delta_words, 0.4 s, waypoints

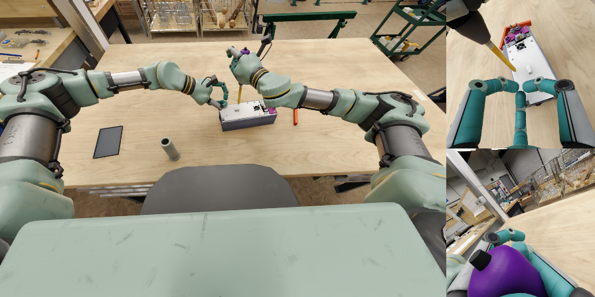R 22 295 543, -54 3 84, 39 89 23, 9, tips 0 0 136, -14 -8 56, 18 -12 84. L 11 432 458, 80 59 15, 24 -7 -97, 8, tips 0 12 133, 10 -6 132, -11 -6 133. Base. Camera 537, 0 87 49, 100 0 0

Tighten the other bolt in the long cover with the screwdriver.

R left 1 down 3 away 1 tipaway 0 close 9t500502499i525520463m459514437 L right 0 close 1t500499500i500500500m500500500 B500500500
